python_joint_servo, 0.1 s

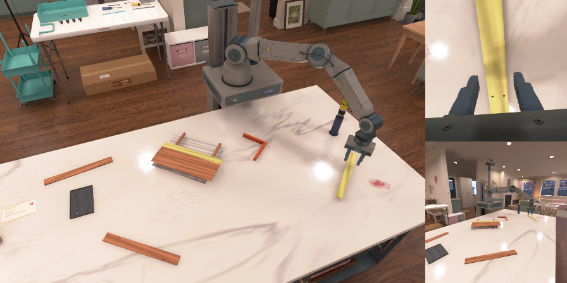R joints -44 76 -34 57 -141 -56 64, 649 320 47, 2 -2 -100, -80 -60 0, 45. Torso joints 588. Base. Camera 1233 -590 1047, -66 25 -70, 37 93 -1
arm.servo_j([-0.770, 1.332, -0.593, 0.994, -2.468, -0.977, 1.116])
arm.gripper.move(0.045)
torso.move(0.588)
base.move(0.000, 0.000, 0.000)

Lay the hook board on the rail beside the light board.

arm.servo_j([-0.777, 1.366, -0.599, 0.982, -2.464, -0.951, 1.127])
arm.gripper.move(0.043)
